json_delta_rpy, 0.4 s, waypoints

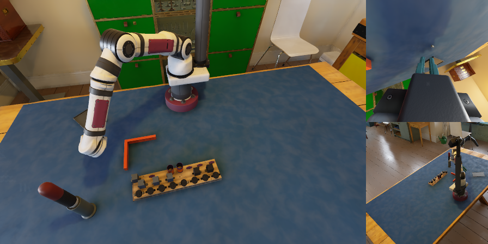R 195 -400 39, -63 -35 -69, 3 -90 43, 11. Camera 654 -95 614, -63 9 -77, 18 98 -3

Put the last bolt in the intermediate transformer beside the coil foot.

{"arm": {"position": {"x": 11.1, "y": -2.3, "z": -1.4}, "rotation": {"roll": 9.3, "pitch": 14.1, "yaw": 20.0}}}
